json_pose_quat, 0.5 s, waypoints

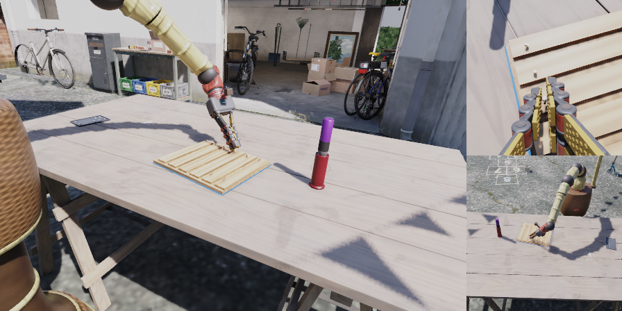R 646 -481 56, -27 -57 -78, -90 44 -1, 6. Base. Camera -214 -897 437, 82 40 -41, 45 -89 4
{"arm": {"position": [0.646, -0.481, 0.056], "rotation": [0.280, 0.496, -0.801, 0.182], "gripper": 0.006}, "base": [0.000, 0.000, 0.000]}

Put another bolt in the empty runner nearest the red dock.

{"arm": {"position": [0.646, -0.482, 0.053], "rotation": [0.278, 0.497, -0.800, 0.188], "gripper": 0.000}}
